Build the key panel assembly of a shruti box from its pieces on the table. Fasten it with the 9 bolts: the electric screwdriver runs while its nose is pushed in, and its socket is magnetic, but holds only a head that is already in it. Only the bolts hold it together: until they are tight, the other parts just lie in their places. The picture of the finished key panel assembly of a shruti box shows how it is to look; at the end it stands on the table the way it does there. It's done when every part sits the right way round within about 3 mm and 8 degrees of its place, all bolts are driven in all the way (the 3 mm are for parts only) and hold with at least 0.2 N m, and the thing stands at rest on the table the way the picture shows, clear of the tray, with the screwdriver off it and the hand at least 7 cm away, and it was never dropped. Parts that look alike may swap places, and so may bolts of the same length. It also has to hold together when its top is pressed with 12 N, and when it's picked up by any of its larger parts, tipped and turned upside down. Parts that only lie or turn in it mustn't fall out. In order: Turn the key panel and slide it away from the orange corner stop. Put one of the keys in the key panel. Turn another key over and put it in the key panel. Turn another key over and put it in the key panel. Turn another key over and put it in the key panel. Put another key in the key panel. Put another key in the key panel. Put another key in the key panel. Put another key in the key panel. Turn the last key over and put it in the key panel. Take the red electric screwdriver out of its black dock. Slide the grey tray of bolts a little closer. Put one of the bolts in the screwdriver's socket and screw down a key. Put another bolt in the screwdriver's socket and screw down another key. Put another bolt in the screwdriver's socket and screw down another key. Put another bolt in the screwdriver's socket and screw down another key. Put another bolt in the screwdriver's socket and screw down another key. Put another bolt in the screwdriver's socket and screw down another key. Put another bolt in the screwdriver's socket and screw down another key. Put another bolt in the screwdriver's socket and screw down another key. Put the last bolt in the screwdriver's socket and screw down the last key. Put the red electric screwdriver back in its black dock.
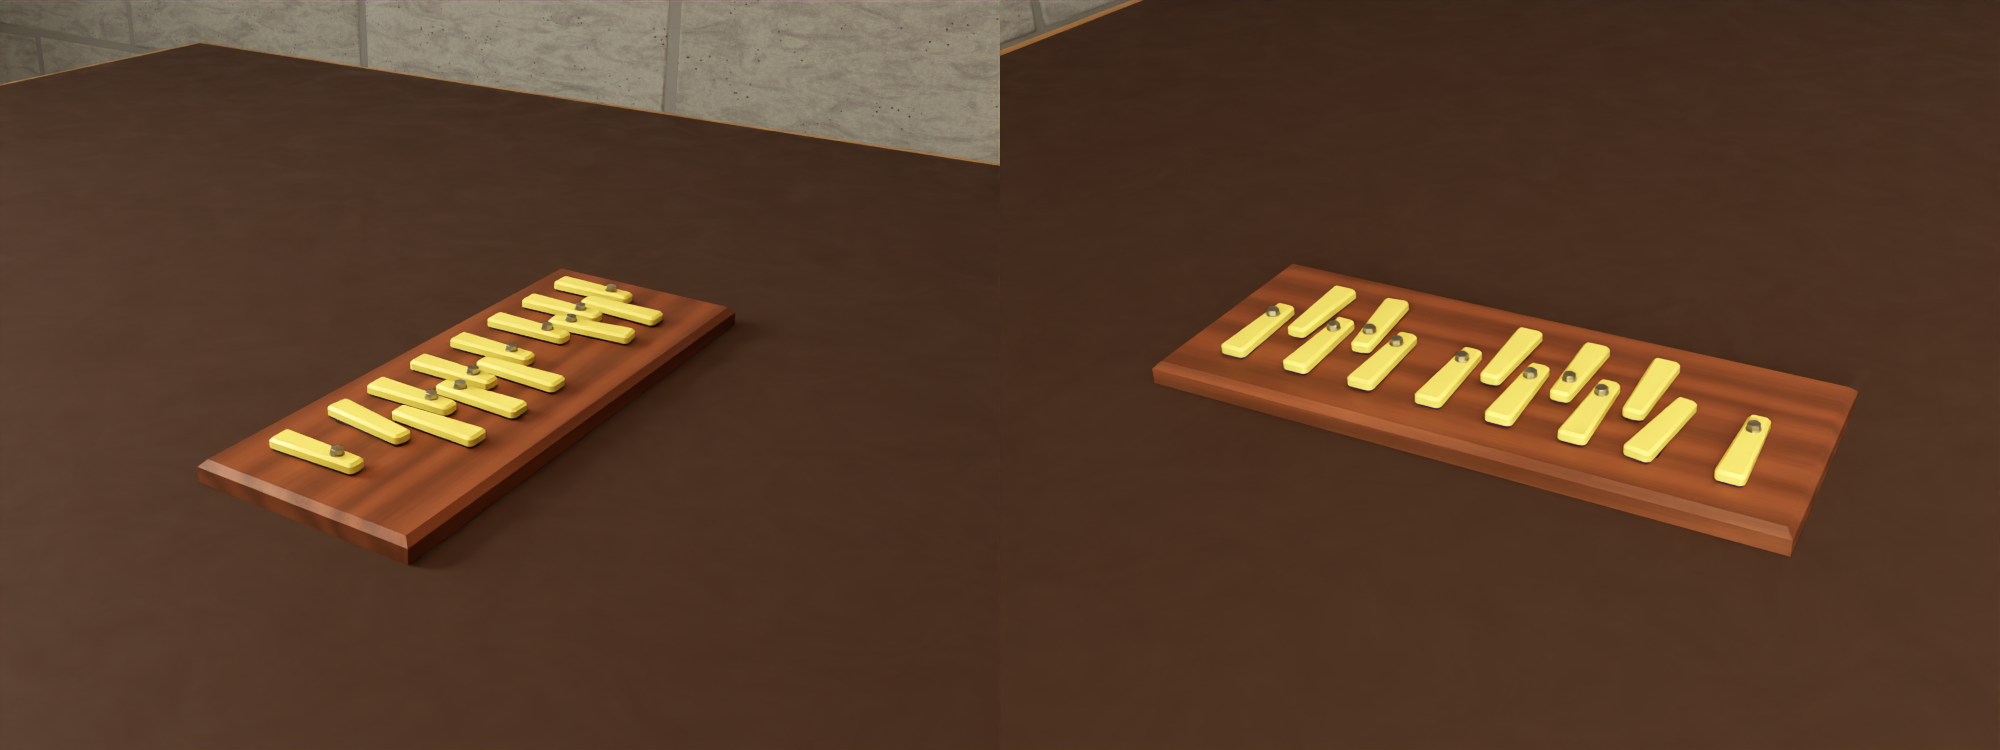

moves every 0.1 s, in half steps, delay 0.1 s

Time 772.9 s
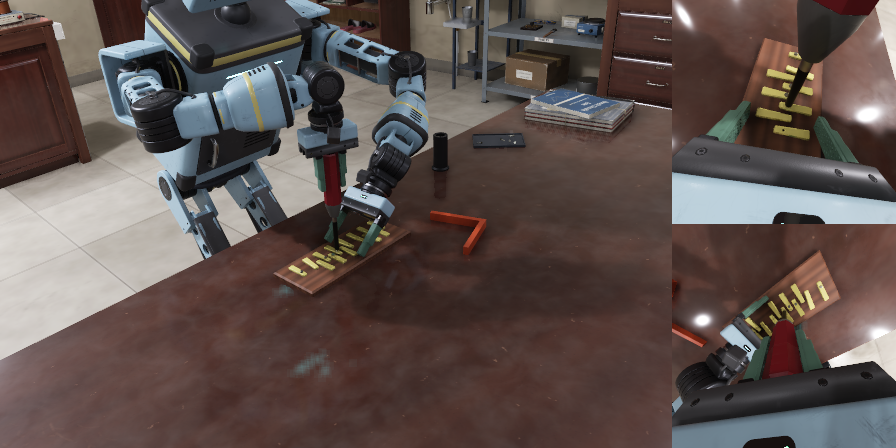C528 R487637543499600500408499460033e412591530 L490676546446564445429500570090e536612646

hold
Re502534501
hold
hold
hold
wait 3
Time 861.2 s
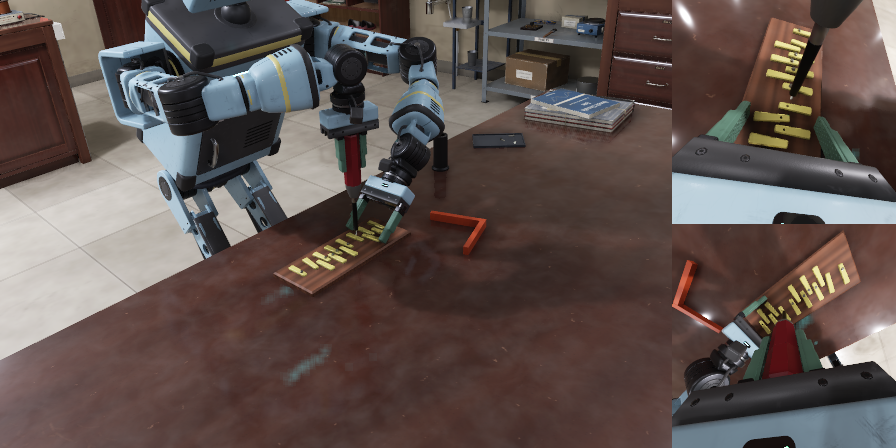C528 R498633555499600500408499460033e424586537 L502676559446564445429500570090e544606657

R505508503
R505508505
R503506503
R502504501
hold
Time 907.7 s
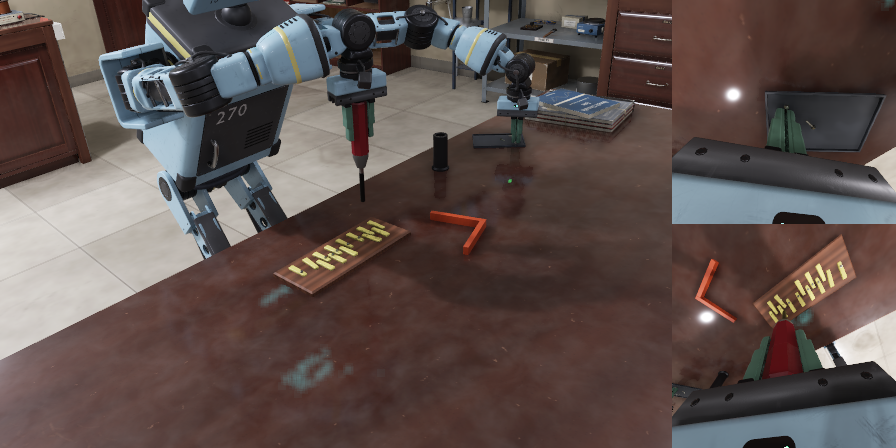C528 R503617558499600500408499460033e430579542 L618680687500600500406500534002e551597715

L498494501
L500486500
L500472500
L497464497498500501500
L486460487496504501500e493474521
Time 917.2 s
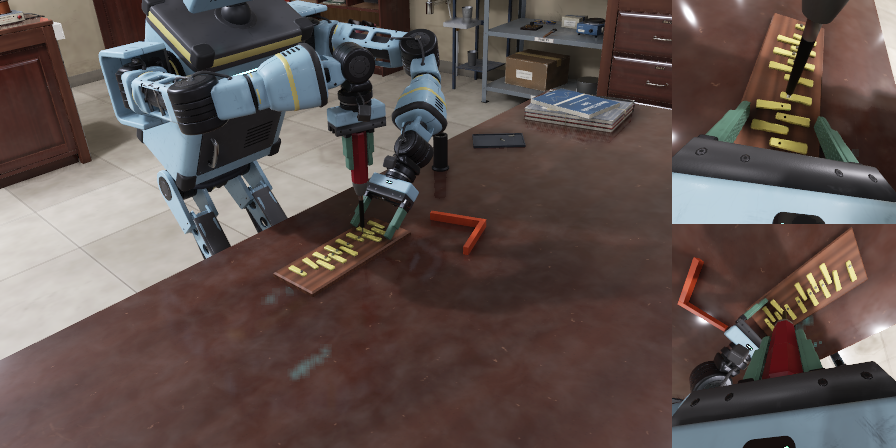C528 R502632557499600500408499460033e428587539 L505676562447564444427500568090e545602659

hold
hold
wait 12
R502500499
R504502501
R505506503
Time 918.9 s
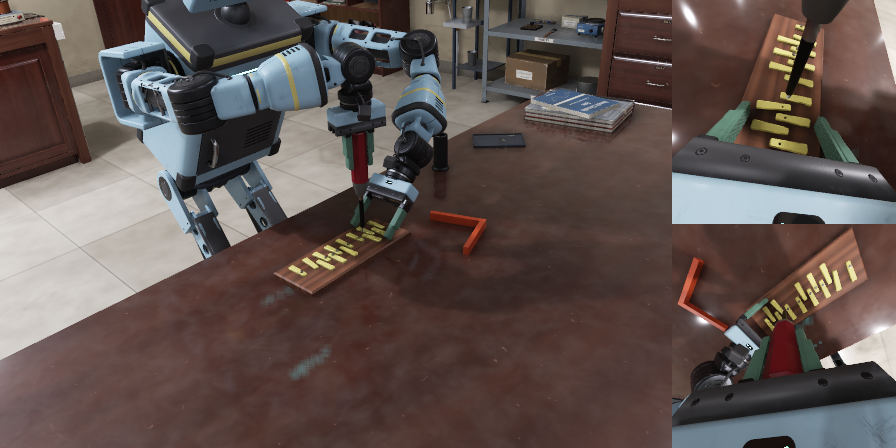C528 R502632557499600500408499460033e428587539 L505676562447563444427500568090e545602659

R507508504
R509510504
R507506502
R504504501
R502502499
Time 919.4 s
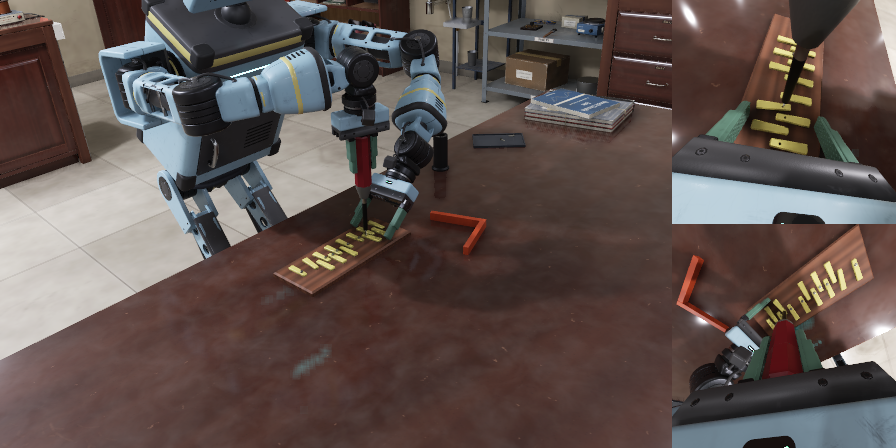C528 R503635558499600500408499460033e429588540 L505676562447563444427500568090e545602659

R500502500
R500502500
hold
R498502501
hold
R498502499
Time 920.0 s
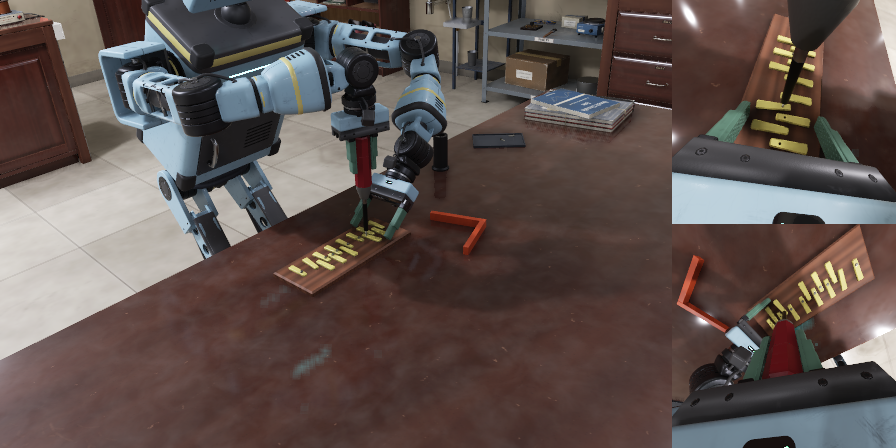C528 R503635558500600500408500460033e429588540 L505676562447563444427500568090e545602659

R498500499
hold
hold
hold
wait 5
Re502520501
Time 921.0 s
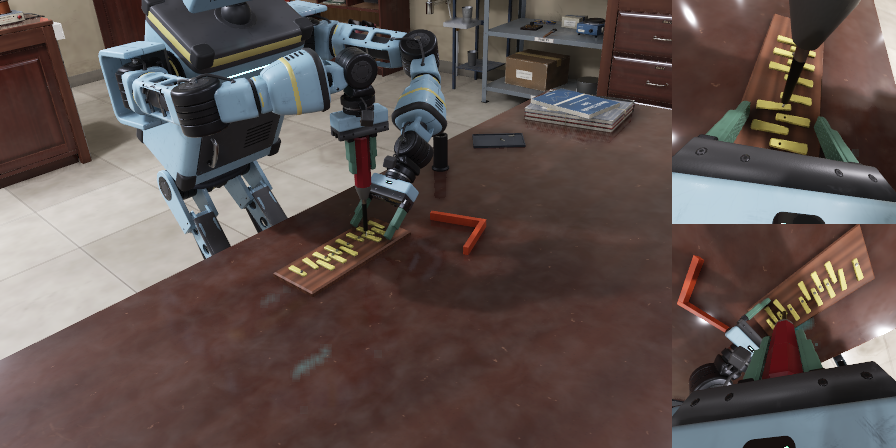C528 R503635558500600500408500460033e429588540 L505676562447563444427500568090e545602659

hold
hold
hold
hold
hold
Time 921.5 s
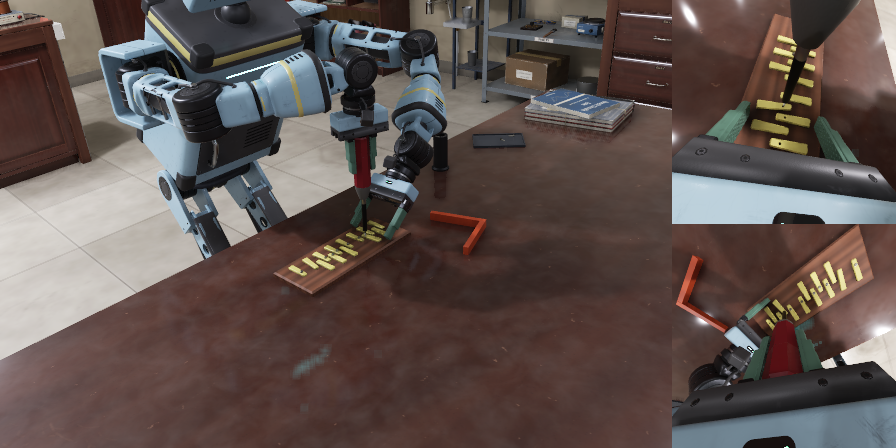C528 R503635558499600500408499460033e429591540 L505676562447564444427500568090e545602659

hold
R502500501
hold
R504500501
hold
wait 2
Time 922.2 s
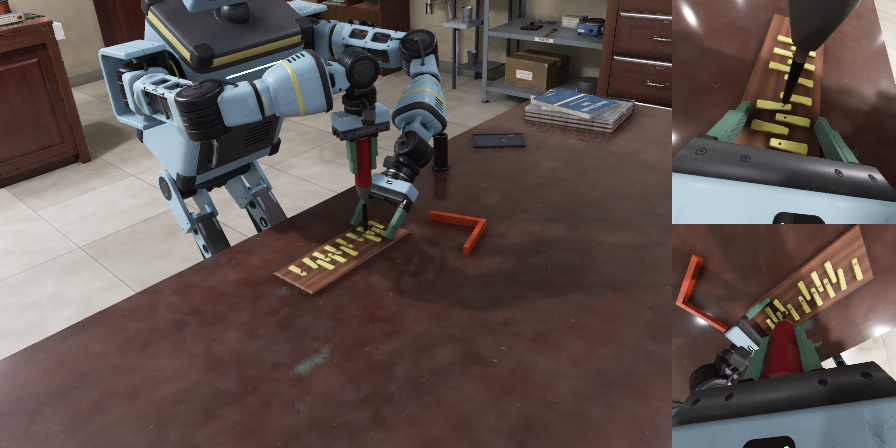C528 R503635558499600500408499460033e430591540 L505676562447564444427500568090e545602659

R499500498
R498500499
hold
R498502499
hold
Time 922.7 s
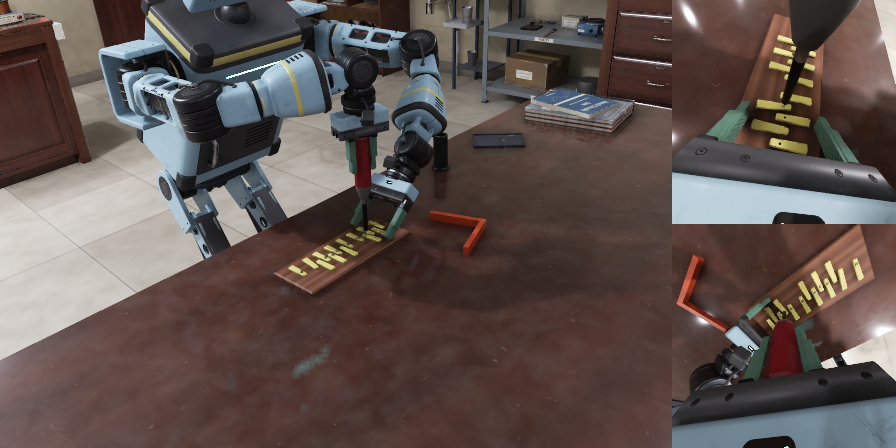C528 R503635558500600500408500460033e429591540 L505676562447564444427500568090e545602659

R498500499
hold
hold
hold
hold
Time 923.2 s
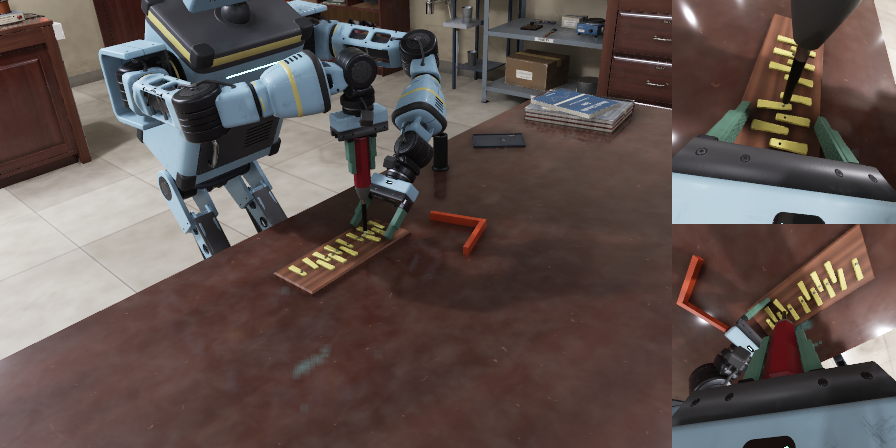C528 R503635558500600500408500460033e429591540 L505676562447564444427500568090e545602659

R498500501
hold
hold
hold
hold
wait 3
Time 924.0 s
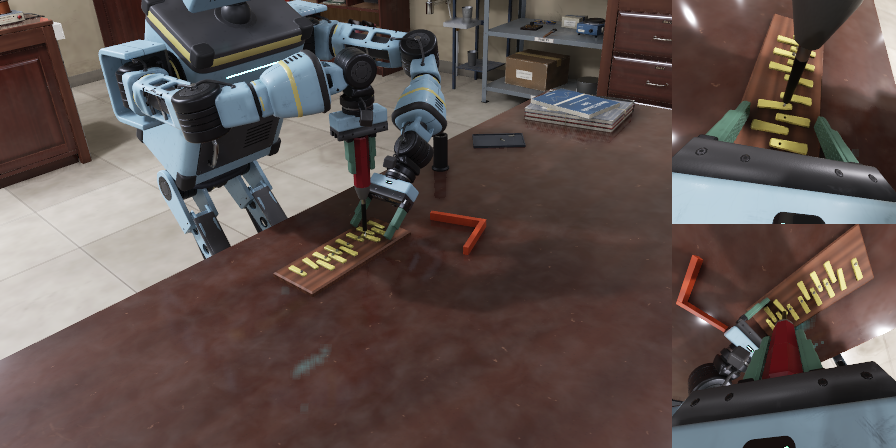C528 R503635558500600500408500460033e429591540 L505676562447564444427500568090e545602659

hold
hold
Re502514501
hold
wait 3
R504500499
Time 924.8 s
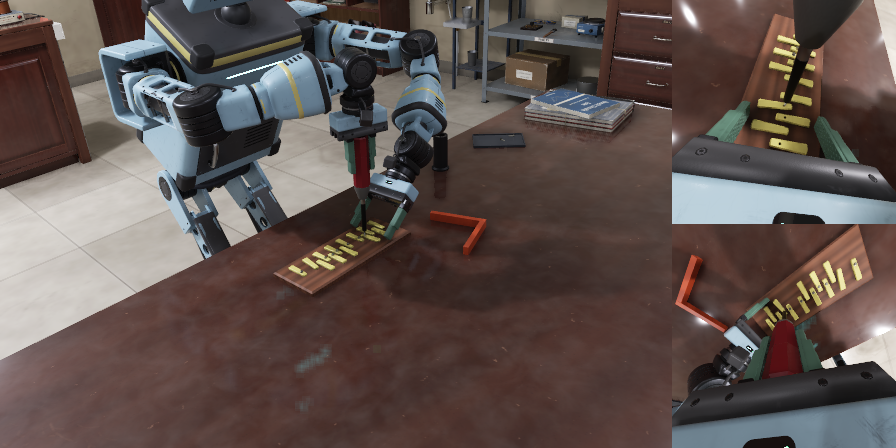C528 R502635558499600500408499460033e429593540 L505676562447564444427500568090e545602659

R506500500
hold
R502500501
hold
R498498501
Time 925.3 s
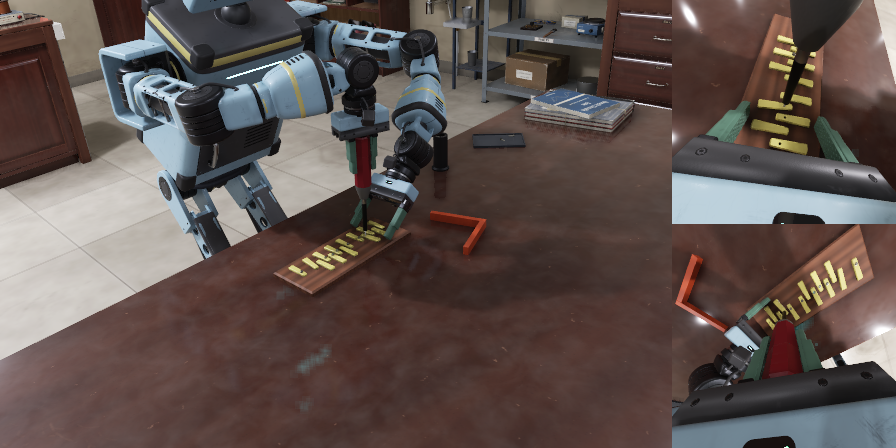C528 R503636558499600500408499460033e430593540 L505676562447563444427500568090e545602659

R498498499
R498500499
R499500496
R501500496
R503500497
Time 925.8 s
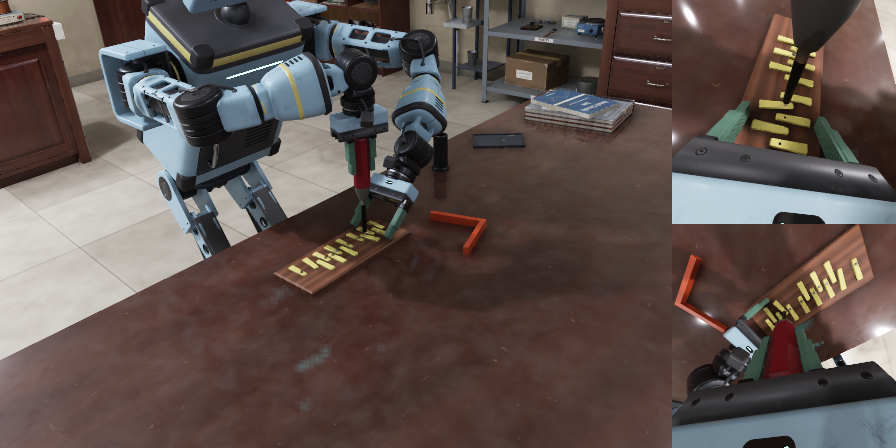C528 R503636557499600500408499460033e429593540 L505676562447564444427500568090e545602659

R504502499
R504502501
R505502503
R503500503
R499500504
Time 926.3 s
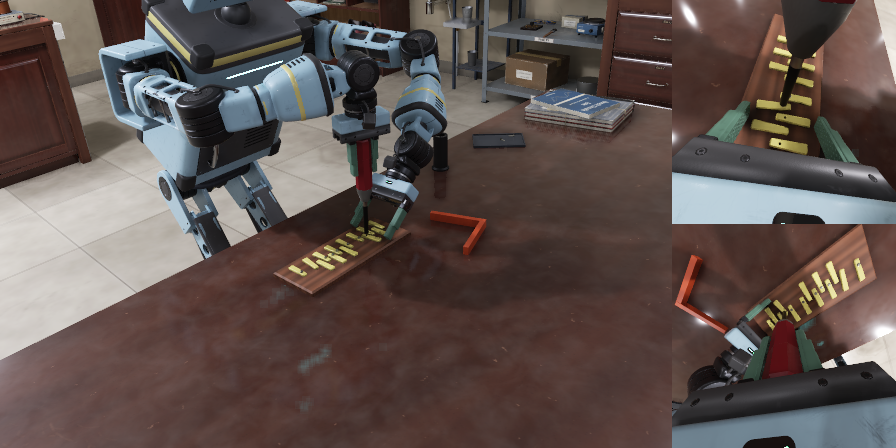C528 R504637558499600500408499460033e430593540 L505676562447564444427500568090e545602659

R497502503
R494502502
R494502500
R495502497
R498502494
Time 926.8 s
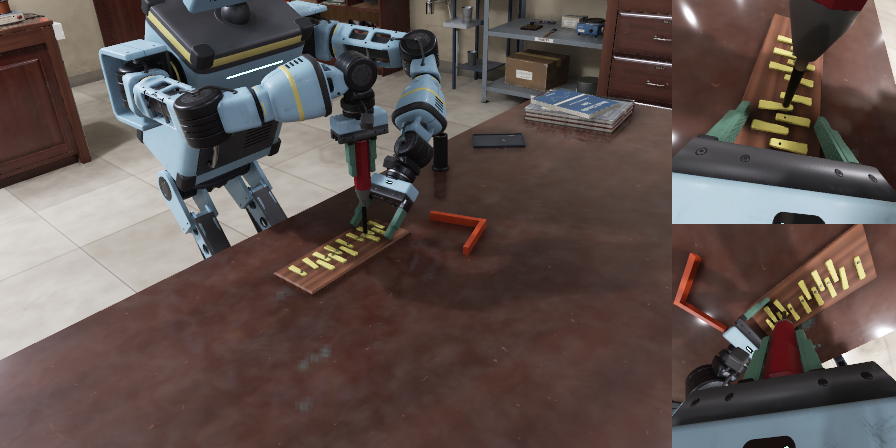C528 R503637558500600500408500460033e429594540 L505676562447564444427500568090e545602659

R500502494
R502500493
R503500497
R502500501
R503500503
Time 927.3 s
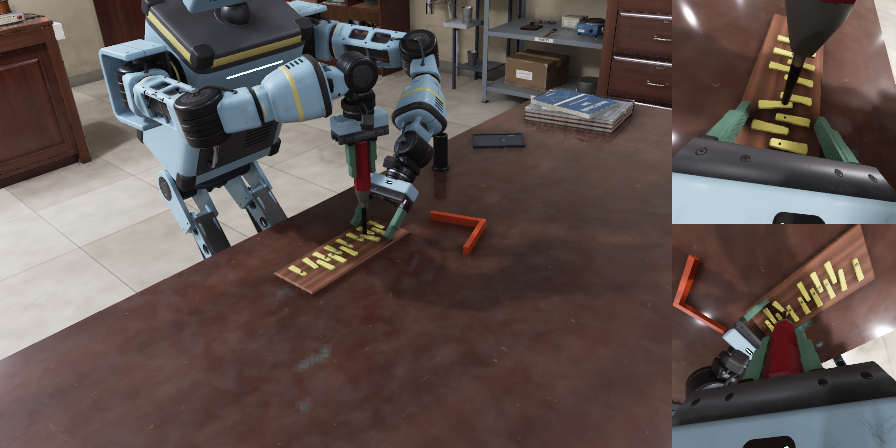C528 R503637557499600500408499460033e429594540 L505676562447564444427500568090e545602659

hold
hold
R500500500
hold
hold
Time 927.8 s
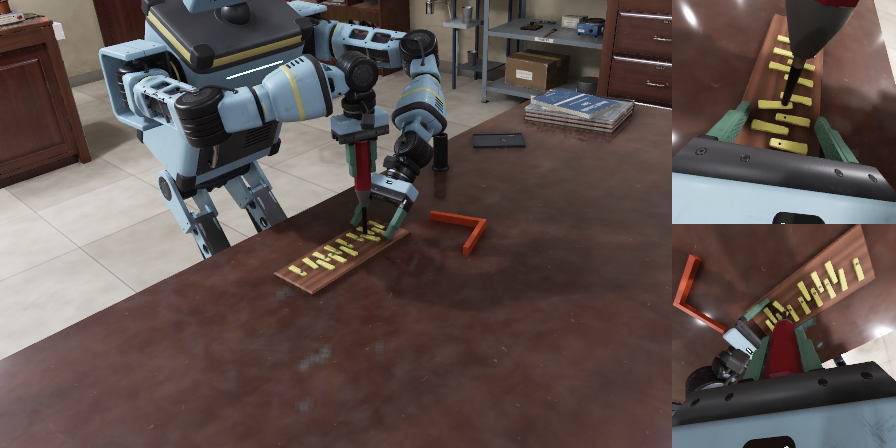C528 R503637558499600500408499460033e429593540 L505676562447564444427500568090e545602659

R500500500
hold
R498500501
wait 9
Re500510500
Le498496494
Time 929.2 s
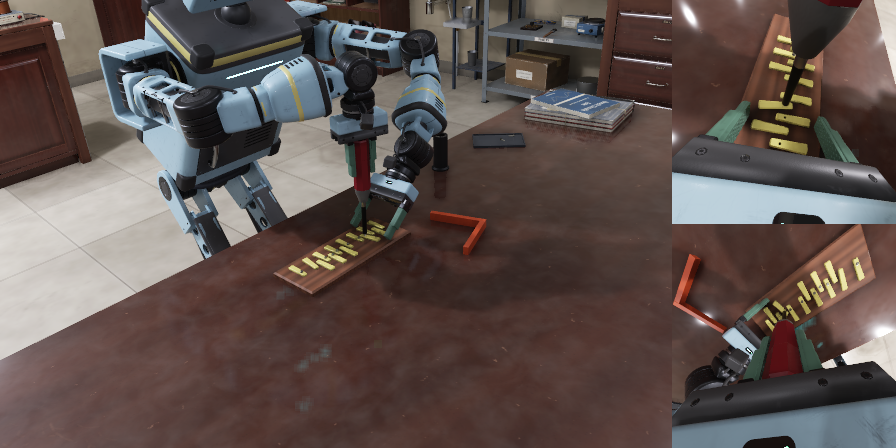C528 R503637558499600500408499460033e429594540 L505676562447564444427500568090e545602659

R500500500
hold
hold
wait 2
R502500499
R502500501
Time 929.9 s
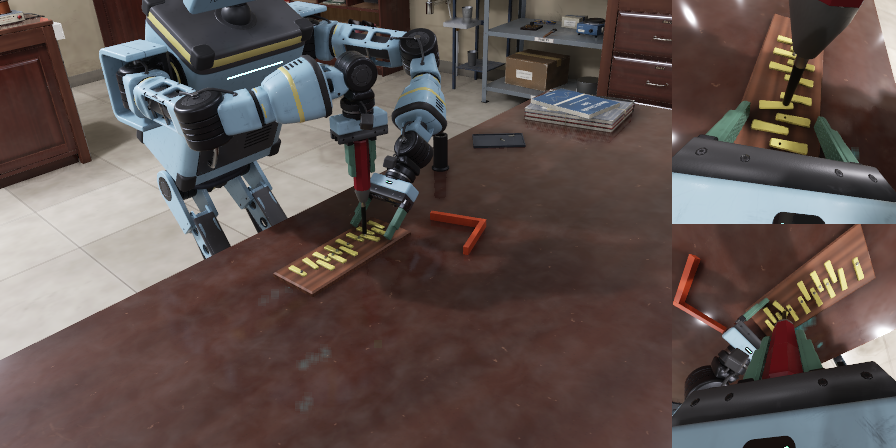C528 R503637558499600500408499460033e429595540 L505676562447564444427500568090e545601658

hold
R502500501
hold
hold
R499500498
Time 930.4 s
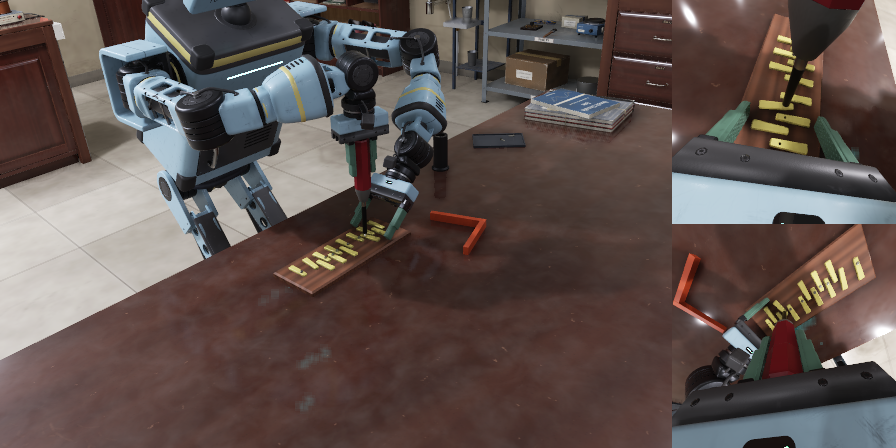C528 R503637558499600500408499460033e430595540 L505676562447564444427500568090e545601658

hold
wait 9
R499500498
R501500498
hold
hold
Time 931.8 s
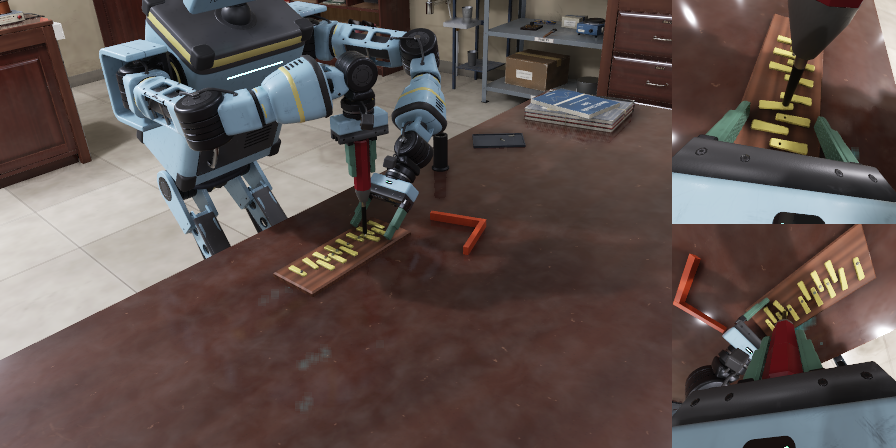C528 R503637558499600500408499460033e429595540 L505676562447564444427500568090e545601658

R502500499
R502500501
R501500502
R499500502
R496500501
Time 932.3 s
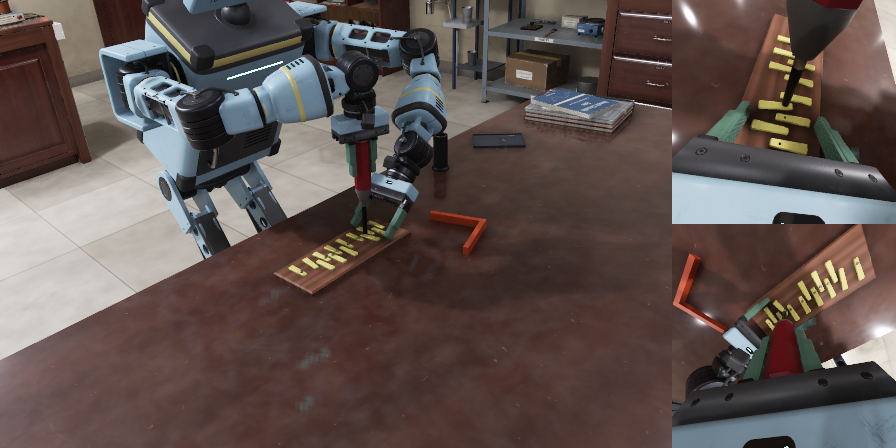C528 R503637558499600500408499460033e430595540 L505676562447564444427500568090e545601658

R496500499
R497500497
R500500494
hold
R503500497
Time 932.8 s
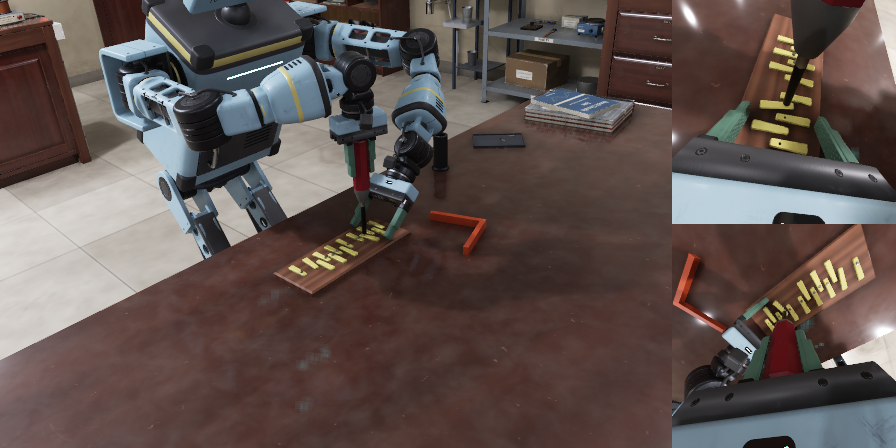C528 R502637558500600500408500460033e429595540 L505676562447564444427500568090e545601658

R506500498
hold
R504500501
R503500503
R502500506
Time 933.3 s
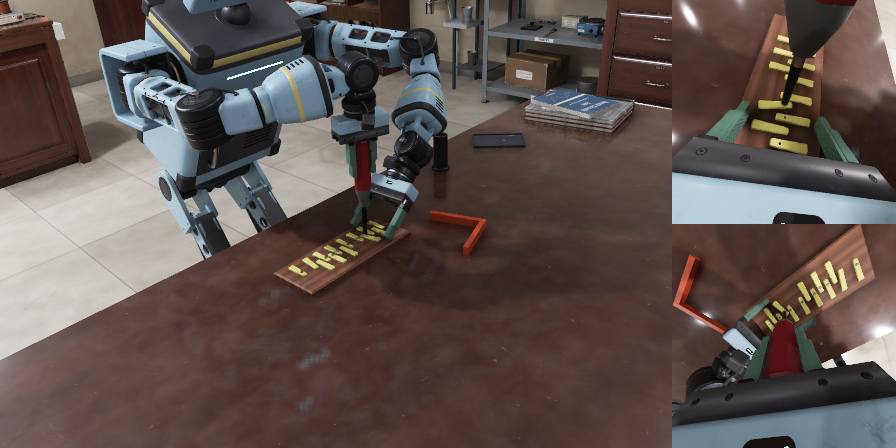C528 R503637557499600500408499460033e430595540 L505676562447564444427500568090e545601658

R497500505
R495498504
R494500500
R495500497
R497500497
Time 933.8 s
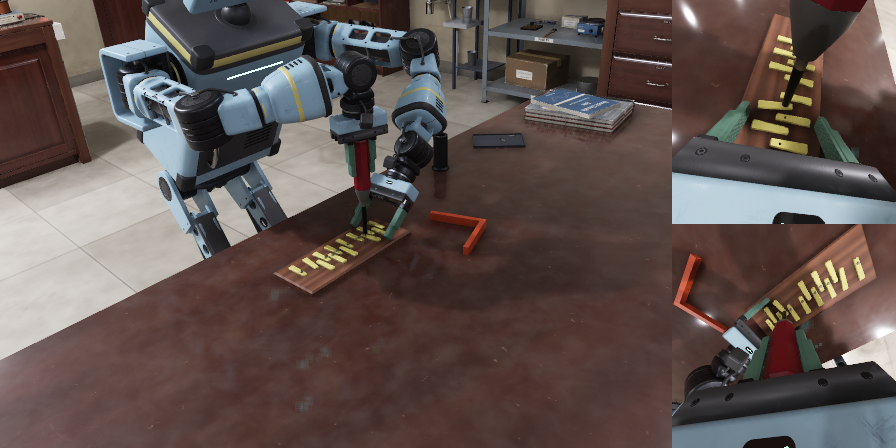C528 R503637558500600499408500460033e429595540 L505676562447564444427500568090e545601658

hold
R499500498
R502500499
hold
R502500499
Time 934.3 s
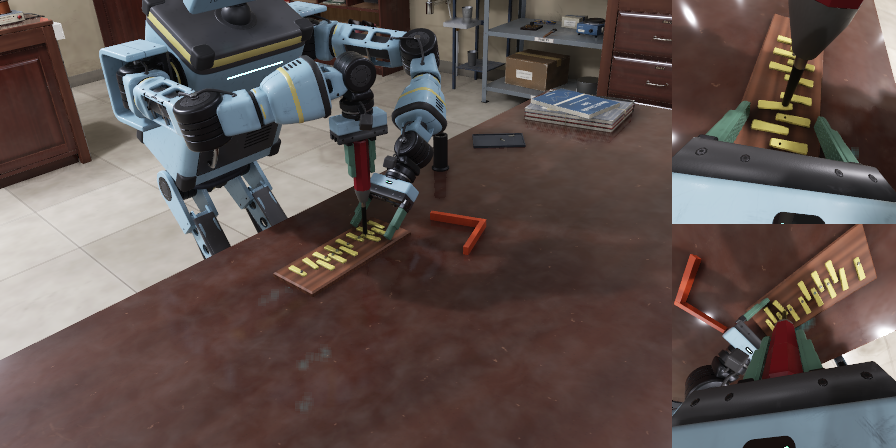C528 R503637558500600500408500460033e429595540 L505676562447564444427500568090e545601658

hold
hold
hold
hold
hold
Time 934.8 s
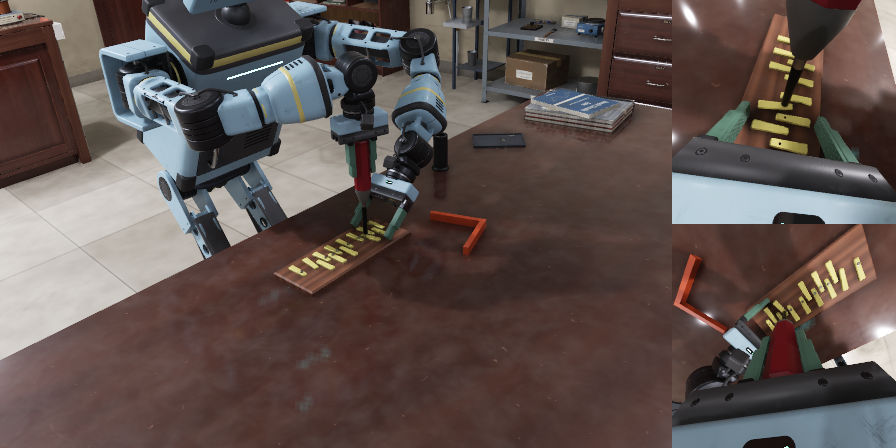C528 R503637558500600500408500460033e429595540 L505676562447564444427500568090e545601658

hold
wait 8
R500502500
R500504500
R500508500
hold
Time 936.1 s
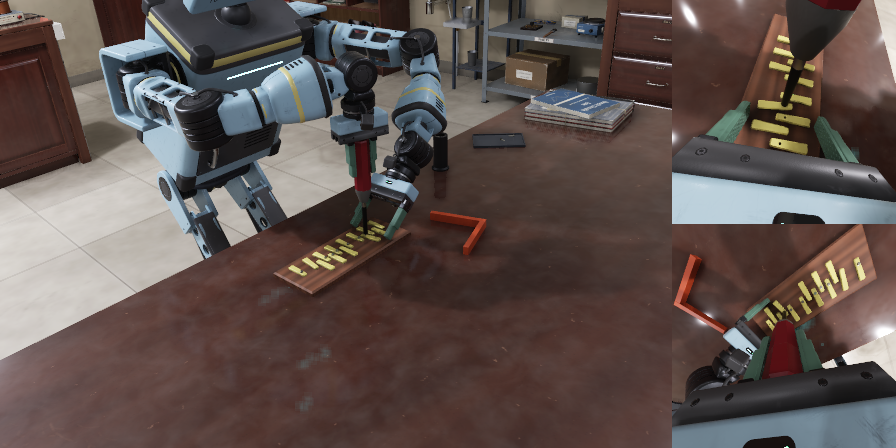C528 R503637558500600500408500460033e429595540 L505676562447564444427500568090e545601658

R499508498
hold
hold
hold
R498508501
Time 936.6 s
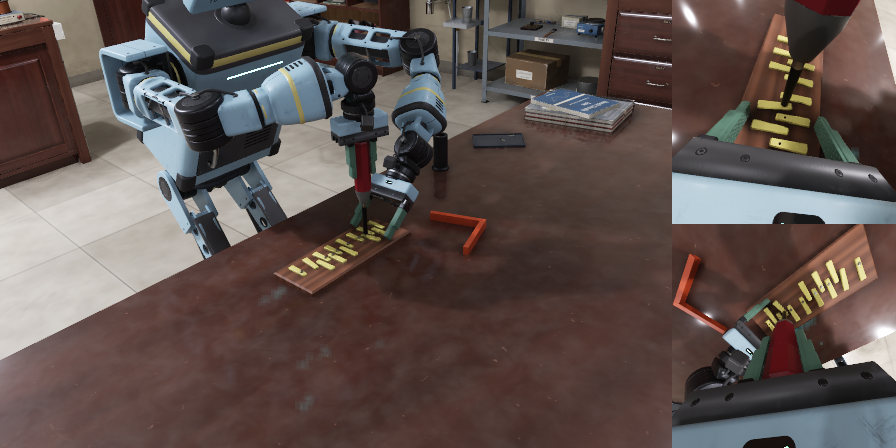C528 R503638558500600500408500460033e429595540 L505676562447564444427500568090e545601658

hold
R500506500
R499506498
hold
hold
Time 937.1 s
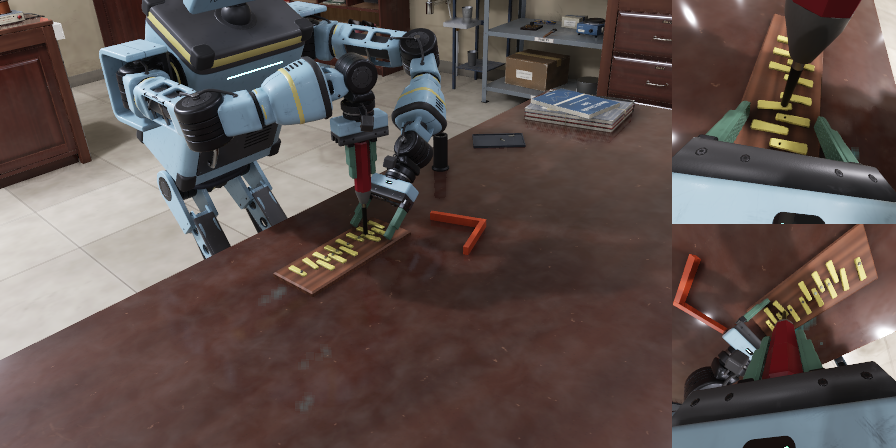C528 R503638558500600500408500460033e429595540 L505676562447564444427500568090e545601658

R500508500
hold
hold
hold
hold
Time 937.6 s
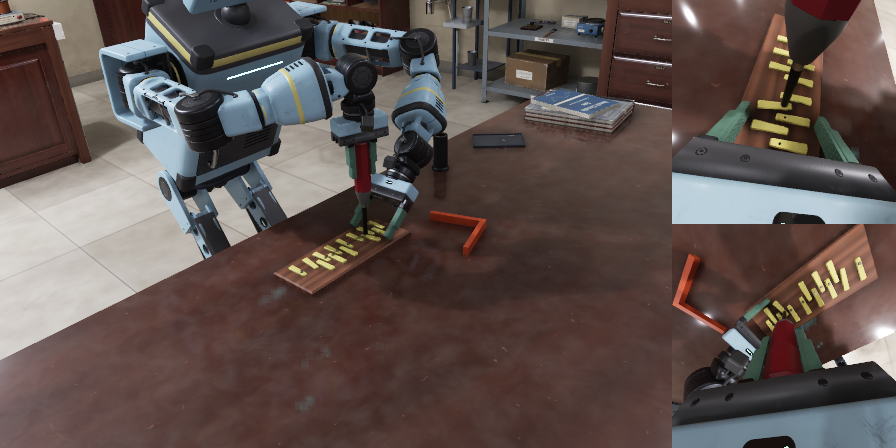C528 R503638558500600500408500460033e429595540 L505676562447564444427500568090e545601658

hold
R499508498
hold
hold
hold
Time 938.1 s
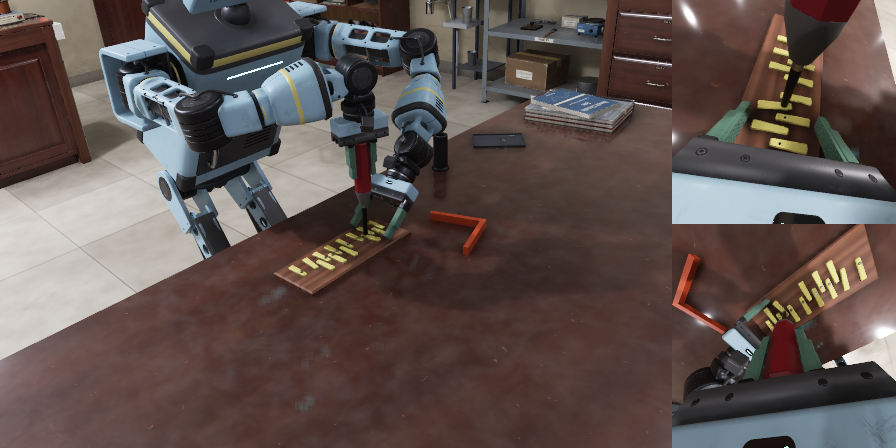C528 R503638558500600500408500460033e429595540 L505676562447564444427500568090e545601658

hold
hold
hold
hold
hold
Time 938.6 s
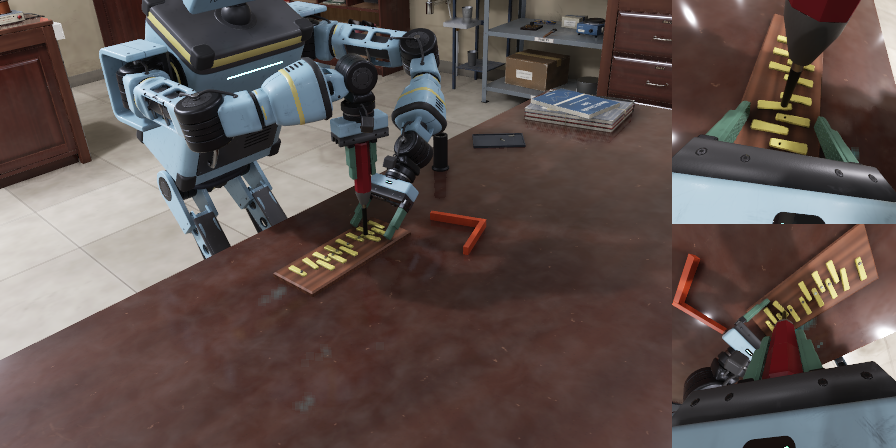C528 R503638558500600500408500460033e429596540 L505676562447564444427500568090e545601658

hold
hold
hold
hold
hold
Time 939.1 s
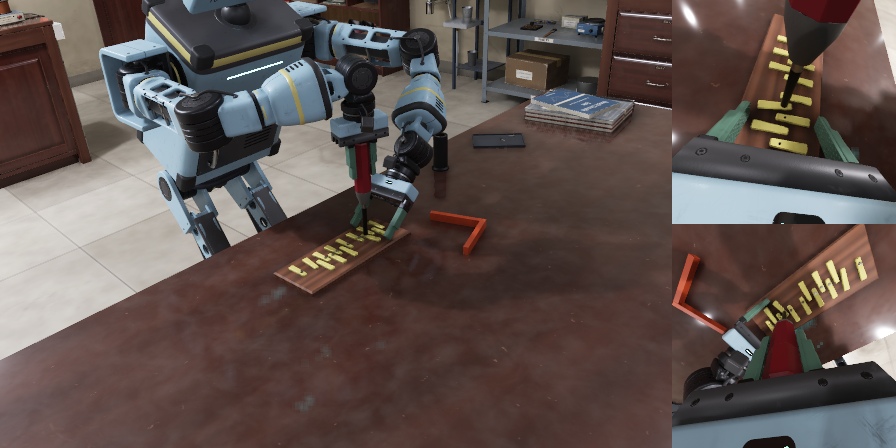C528 R503639558500600500408500460033e429596540 L505676562447564444427500568090e545601658

hold
hold
hold
hold
hold
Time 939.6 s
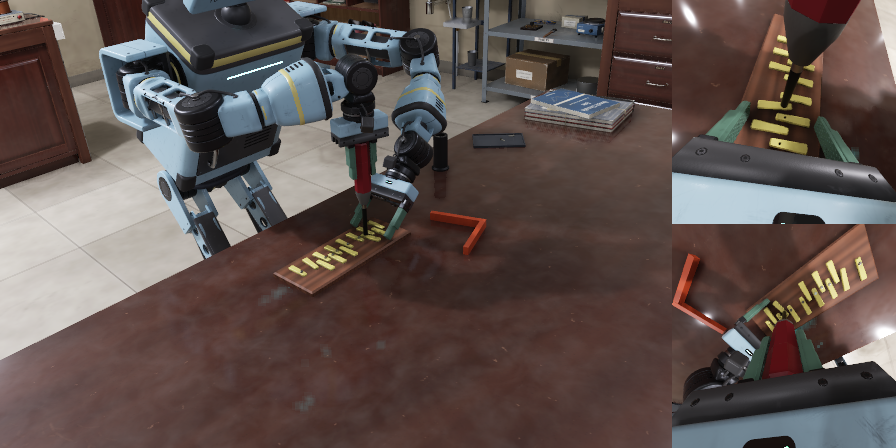C528 R503639558500600500408500460033e429596540 L505676562447564444427500568090e545601658

R500508500
hold
hold
hold
hold
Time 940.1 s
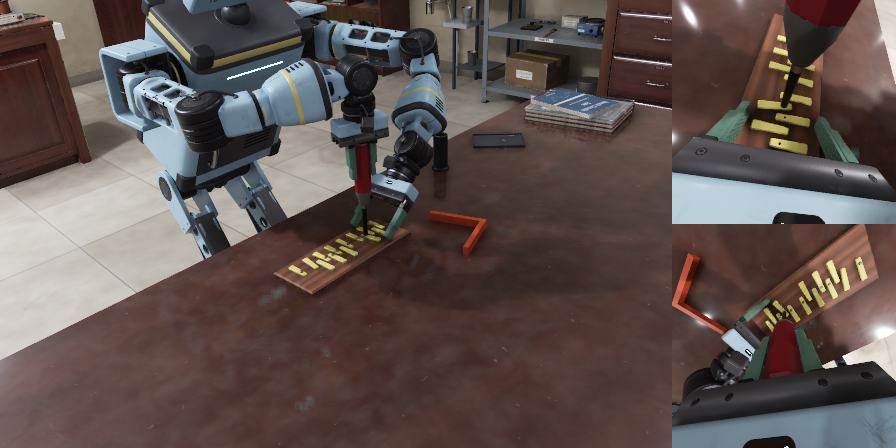C528 R503639558500600500408500460033e429596540 L505676562447564444427500568090e545601658

R499508498
hold
hold
hold
hold
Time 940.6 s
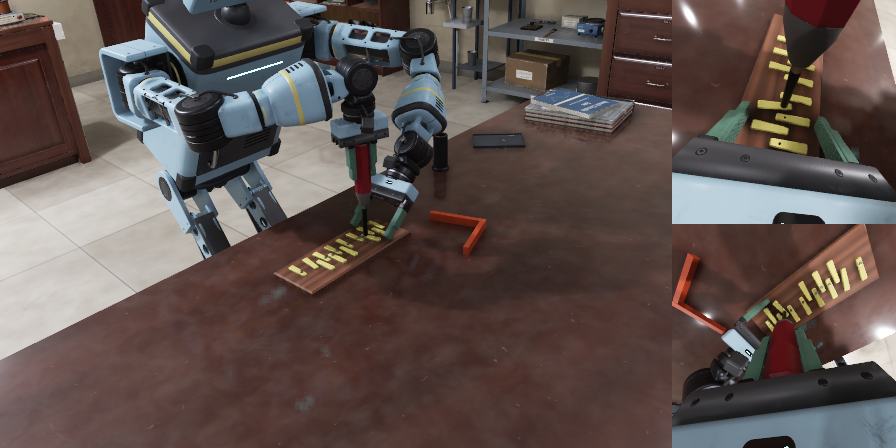C528 R503639558500600500408500460033e429596540 L505676562447564444427500568090e545601658

hold
hold
R499508498
hold
hold
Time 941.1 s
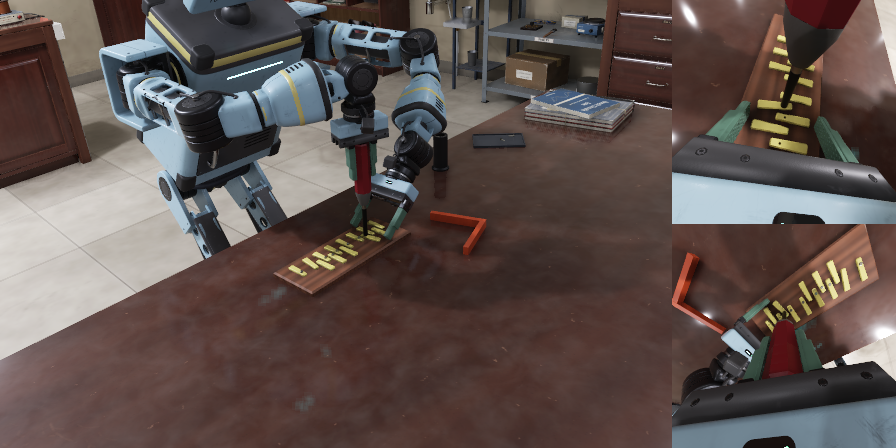C528 R503639558500600500408500460033e429596540 L505676562447564444427500568090e545601658

hold
hold
R500508500
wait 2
R499508498
hold
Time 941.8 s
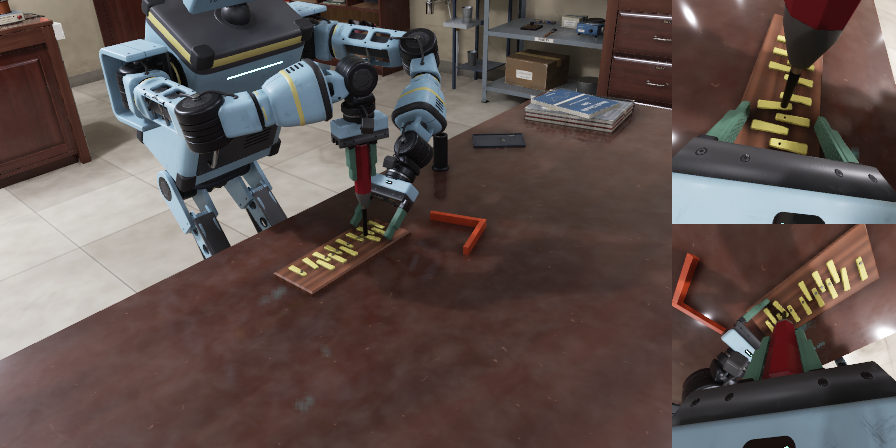C528 R503639558500600500408500460033e429596540 L505676562447564444427500568090e545601658

hold
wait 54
R499506498
R498502499
R498496499
R498490499
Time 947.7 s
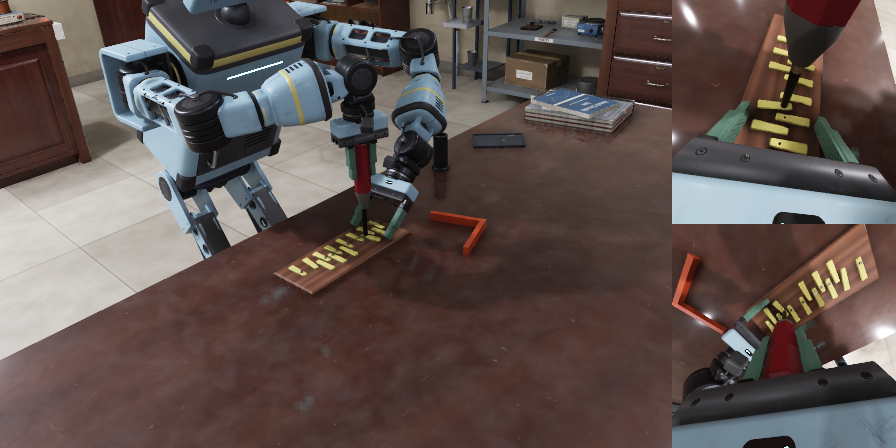C528 R503639558500600500408500460033e429596540 L505676562447564444427500568090e545601658

R500484500 L501506502
R498472501 L502502506
R503464503 L505490511
R505462505 L511476516502500499503
R508460506 L523466523503500497500
